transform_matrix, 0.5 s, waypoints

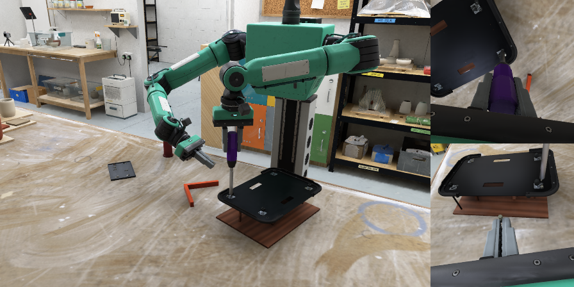R 610 -54 126, 0 89 -45, 100 0 0, 2. L 703 75 252, 0 0 -100, 60 -80 0, 29. Base. Camera 1539 509 650, -80 -47 -38, -51 86 1
right matrix: 0.002 1.000 0.002 0.610 0.453 -0.002 0.892 -0.054 0.892 -0.001 -0.453 0.126; gripper: 0.002
left matrix: 0.800 0.600 -0.001 0.703 0.600 -0.800 0.002 0.075 0.000 -0.002 -1.000 0.252; gripper: 0.029
base: 0.000 0.000 0.000

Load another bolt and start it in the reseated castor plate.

right matrix: 0.002 1.000 0.002 0.610 0.453 -0.002 0.892 -0.054 0.892 -0.001 -0.453 0.127; gripper: 0.004
left matrix: 0.805 0.594 0.002 0.699 0.594 -0.805 0.005 0.066 0.005 -0.003 -1.000 0.263; gripper: 0.000
